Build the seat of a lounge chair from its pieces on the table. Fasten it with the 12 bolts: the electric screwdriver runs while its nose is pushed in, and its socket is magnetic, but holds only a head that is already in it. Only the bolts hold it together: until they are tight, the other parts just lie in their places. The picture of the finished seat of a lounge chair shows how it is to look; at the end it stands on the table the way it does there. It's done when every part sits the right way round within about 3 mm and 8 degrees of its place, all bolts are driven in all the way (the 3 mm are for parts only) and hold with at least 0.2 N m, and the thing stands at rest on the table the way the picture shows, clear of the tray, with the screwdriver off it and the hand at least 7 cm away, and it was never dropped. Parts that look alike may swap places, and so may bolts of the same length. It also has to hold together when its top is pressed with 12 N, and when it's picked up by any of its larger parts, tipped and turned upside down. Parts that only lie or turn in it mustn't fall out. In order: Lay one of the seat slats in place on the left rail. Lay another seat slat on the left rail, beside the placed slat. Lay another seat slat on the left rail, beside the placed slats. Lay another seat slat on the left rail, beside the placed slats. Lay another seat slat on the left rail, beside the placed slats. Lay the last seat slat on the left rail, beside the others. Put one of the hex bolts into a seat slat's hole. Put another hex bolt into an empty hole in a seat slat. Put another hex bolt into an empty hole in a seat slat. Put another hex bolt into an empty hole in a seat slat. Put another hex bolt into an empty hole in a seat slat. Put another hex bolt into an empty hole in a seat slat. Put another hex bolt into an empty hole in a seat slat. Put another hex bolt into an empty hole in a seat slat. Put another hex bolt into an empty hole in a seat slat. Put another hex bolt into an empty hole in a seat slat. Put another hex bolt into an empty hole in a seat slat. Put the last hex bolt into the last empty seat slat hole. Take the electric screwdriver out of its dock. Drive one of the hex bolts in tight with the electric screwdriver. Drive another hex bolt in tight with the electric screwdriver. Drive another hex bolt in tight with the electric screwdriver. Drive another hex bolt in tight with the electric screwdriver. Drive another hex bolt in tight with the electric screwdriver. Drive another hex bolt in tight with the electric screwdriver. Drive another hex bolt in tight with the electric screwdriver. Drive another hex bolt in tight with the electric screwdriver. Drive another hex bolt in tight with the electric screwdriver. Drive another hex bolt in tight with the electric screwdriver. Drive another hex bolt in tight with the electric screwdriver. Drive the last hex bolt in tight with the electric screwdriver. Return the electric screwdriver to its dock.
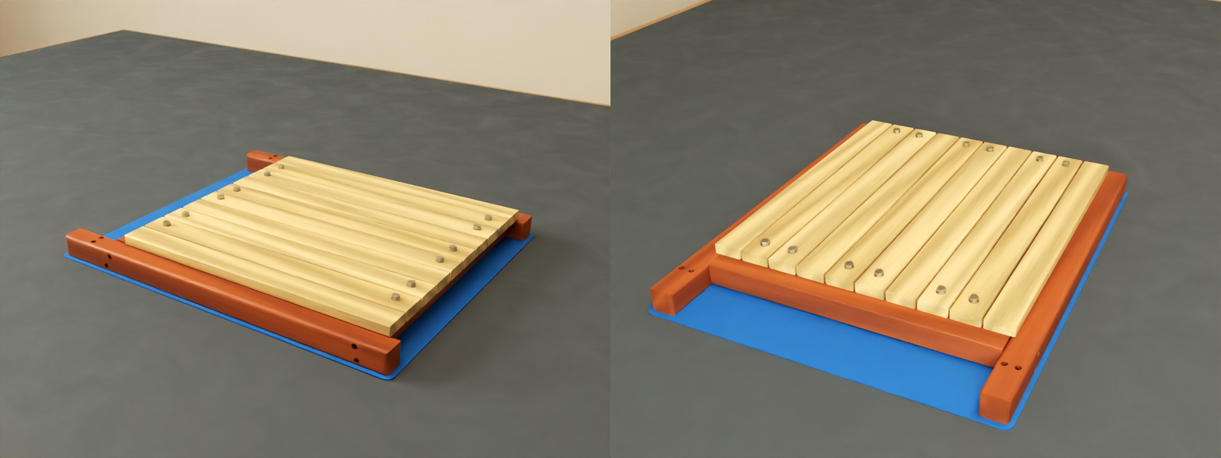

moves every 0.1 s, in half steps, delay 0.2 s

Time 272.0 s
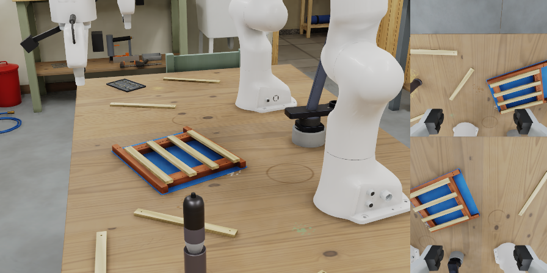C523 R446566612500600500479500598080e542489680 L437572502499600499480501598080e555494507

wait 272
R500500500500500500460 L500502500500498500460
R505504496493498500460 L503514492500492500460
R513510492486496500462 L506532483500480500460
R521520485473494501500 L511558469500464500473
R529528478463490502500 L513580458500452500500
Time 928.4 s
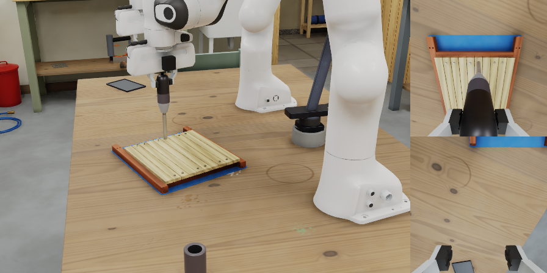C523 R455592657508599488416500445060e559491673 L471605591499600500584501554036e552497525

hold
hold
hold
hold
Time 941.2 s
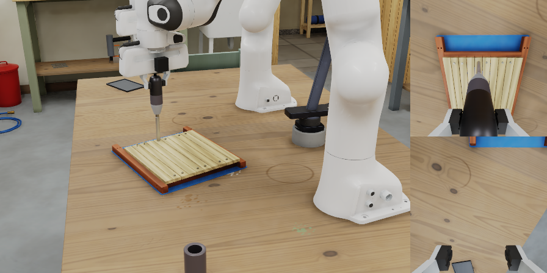C523 R455592657508599488416500445060e559491673 L466605588499600500584501554036e550498524

hold
hold
hold
hold
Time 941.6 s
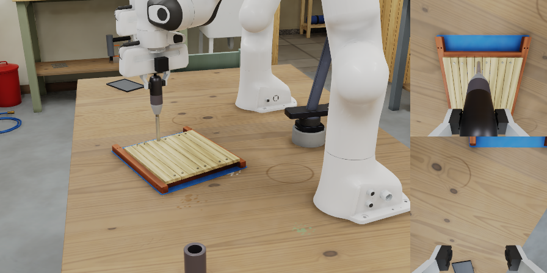C523 R455592657508599488416500445060e559491673 L466605588499600500584501554036e550498524

L500508500
hold
hold
hold
hold
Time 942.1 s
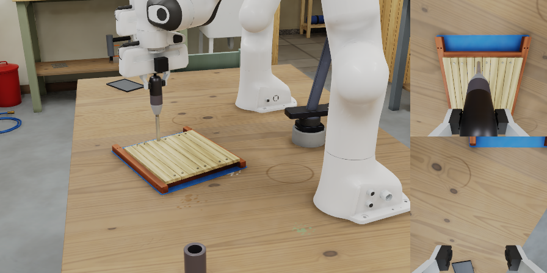C523 R455592657508599488416500445060e559491673 L466605588499600500584501554036e550498524

hold
L503508499
hold
hold
hold
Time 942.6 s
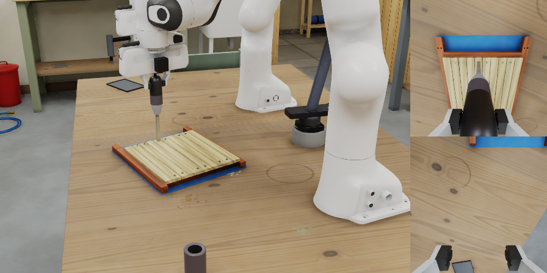C523 R455592657508599488416500445060e559491673 L466605588499600500584501554036e550498524

hold
hold
hold
hold
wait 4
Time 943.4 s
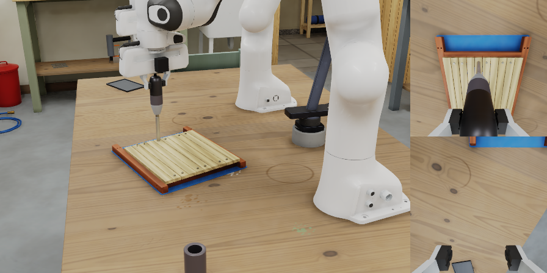C523 R455592657508599488416500445060e559491673 L466605588499600500584501554036e550498524

hold
hold
hold
hold
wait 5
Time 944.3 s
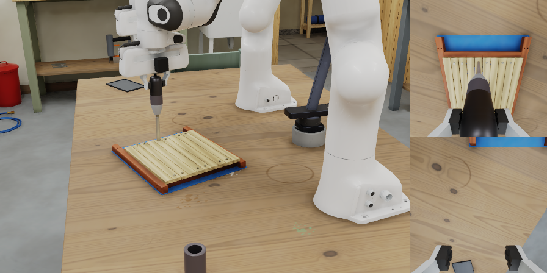C523 R455592657508599488416500445060e559491673 L466605588499600500584501554036e550498524

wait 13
L501500498
L501486498
L499468497
L493458493
L467462481
L452480471
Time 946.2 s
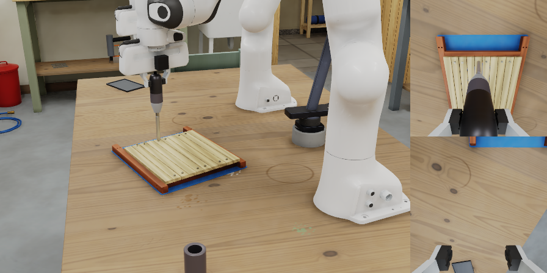C523 R455592657508599488416500445060e559491673 L467603587499600500584501554036e552497524

L455496471
L469500482
L484504492
hold
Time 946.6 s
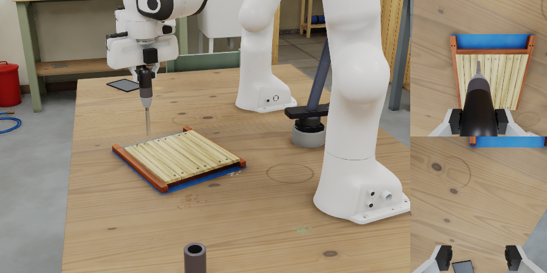C523 R455592657508599488416500445060e559491673 L459598582499600500584500554036e550498522

hold
hold
L500498500
hold
hold
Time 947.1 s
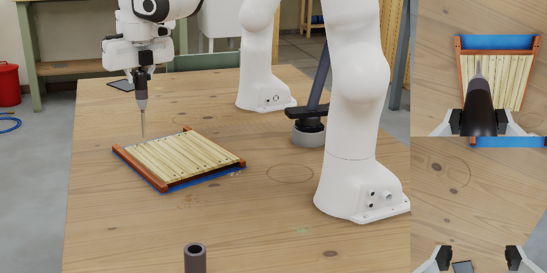C523 R455592657508599488416500445060e559491673 L457599581499600500584501554036e549498522

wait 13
L500502500
L498506499
L498508499
L498506499
L500506500
L500506500
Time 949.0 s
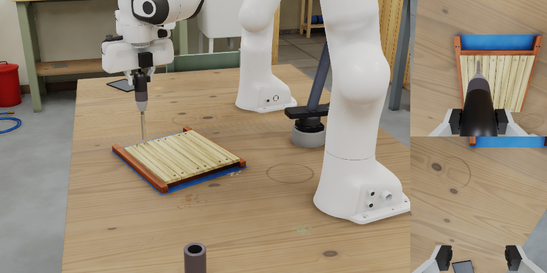C523 R455592657508599488416500445060e559491673 L457600581499600500584501554036e548499522

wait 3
L500498500
L500500500
hold
L500500500
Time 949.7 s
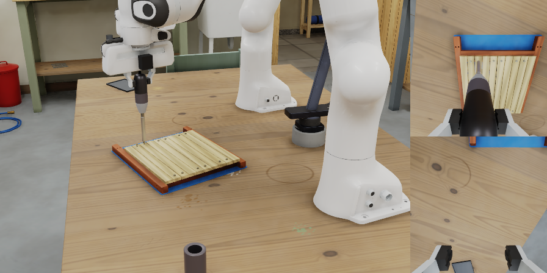C523 R455592657508599488416500445060e559491673 L457601581499600500584501554036e547499522

hold
L500500500
hold
L500500500
hold
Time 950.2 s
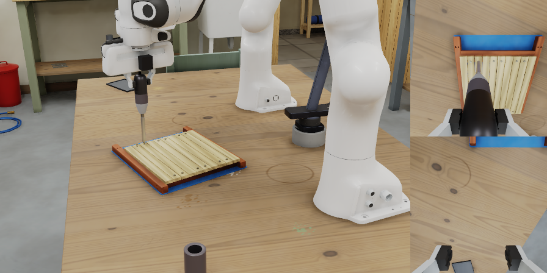C523 R455592657508599488416500445060e559491673 L457602581499600500584501554036e547499522

hold
hold
hold
hold
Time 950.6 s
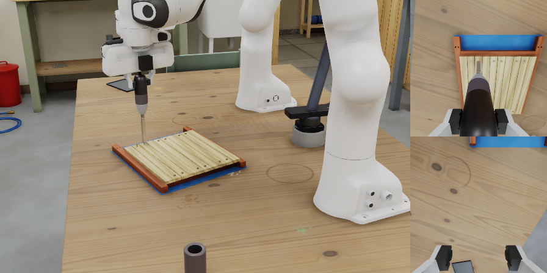C523 R455592657508599488416500445060e559491673 L457602581499600500584501554036e547499523

L500502500
L500506500
hold
hold
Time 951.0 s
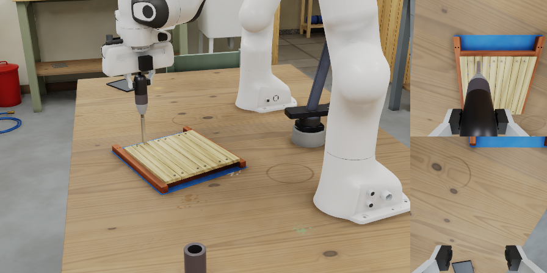C523 R455592657508599488416500445060e559491673 L456602581499600500584501554036e547499523

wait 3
L500504500
L500506500
hold
L500506500
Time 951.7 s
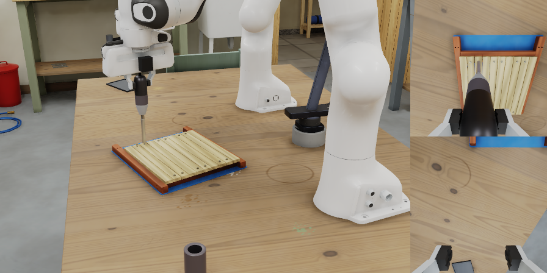C523 R455592657508599488416500445060e559491673 L456603581499600500584501554036e547499523

hold
L500508500
hold
hold
hold
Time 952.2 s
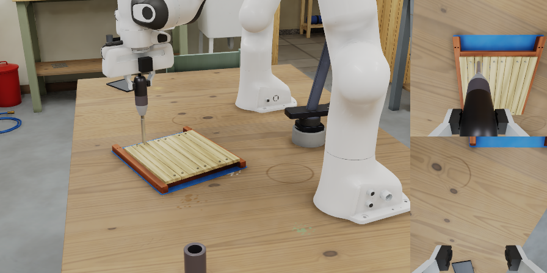C523 R455592657508599488416500445060e559491673 L456603581499600500584501554036e546499523

hold
hold
L500508500
hold
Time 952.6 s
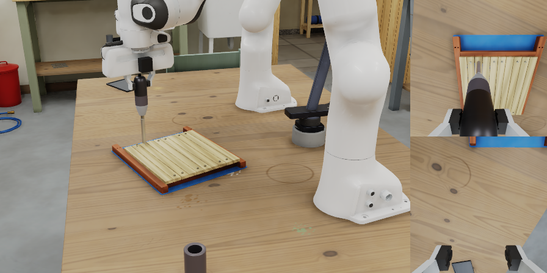C523 R455592657508599488416500445060e559491673 L456603581499600500584501554036e546500523

hold
hold
L501508498
hold
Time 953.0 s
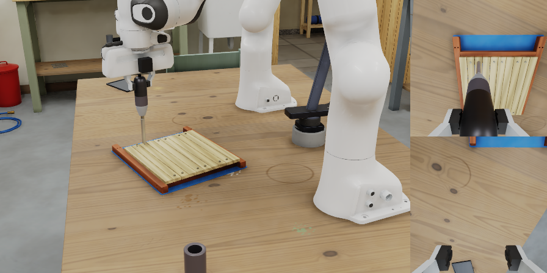C523 R455592657508599488416500445060e559491673 L456603581499600500584501554036e546500523

hold
hold
hold
L500508500
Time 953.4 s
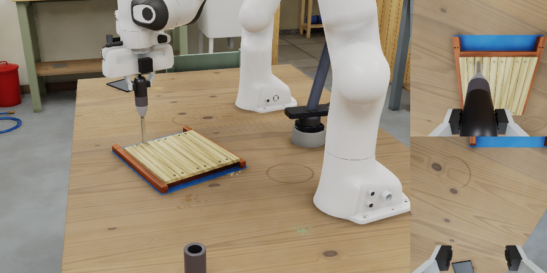C523 R455592657508599488416500445060e559491673 L456604581499600500584501554036e546500523

hold
hold
hold
hold
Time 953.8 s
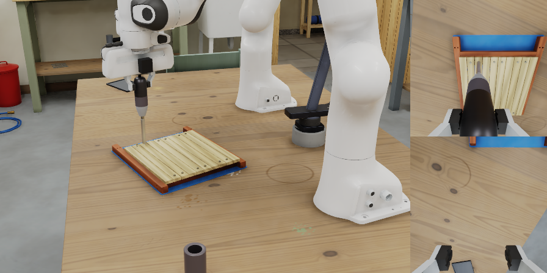C523 R455592657508599488416500445060e559491673 L456604581499600500584501554036e546500523

hold
L502508501
hold
hold
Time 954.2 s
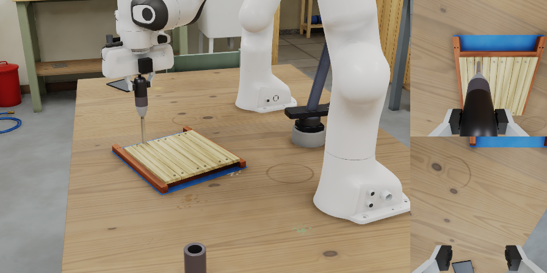C523 R455592657508599488416500445060e559491673 L456604581499600500584501554036e546500523

hold
hold
hold
L501508498
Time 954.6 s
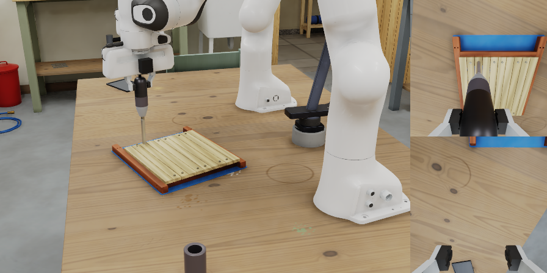C523 R455592657508599488416500445060e559491673 L456604581499600500584501554036e546500523

hold
hold
L500506500
hold
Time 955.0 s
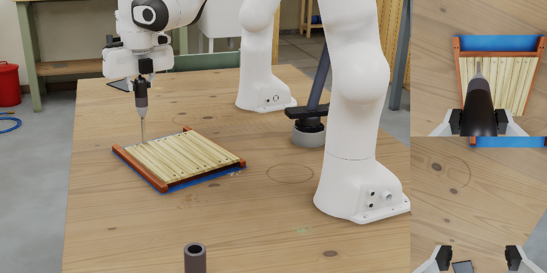C523 R455592657508599488416500445060e559491673 L456604581499600500584501554036e546500523

hold
hold
hold
hold
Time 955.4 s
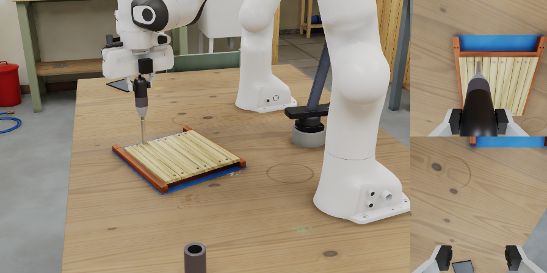C523 R455592657508599488416500445060e559491673 L456604581499600500584501554036e546500523

L500508500
hold
hold
hold
